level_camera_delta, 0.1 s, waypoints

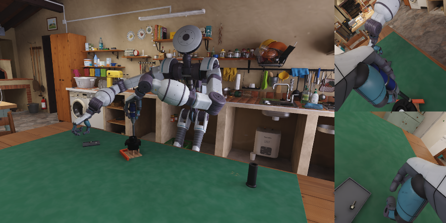R -620 483 1357, 0 100 0, -86 0 -52, 4, tips 24 40 133, 27 76 135, 8 54 93. L -209 292 1204, -3 100 4, 82 4 -56, 27, tips 20 -33 153, 33 -79 154, 8 -81 154. Base. Camera 531, 1 21 98, 100 -2 0

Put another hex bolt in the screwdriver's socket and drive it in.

R500500500500499501499t500500500i500500500m501501499 L500500500500499500484t502473492i498513496m500514494 B501500500
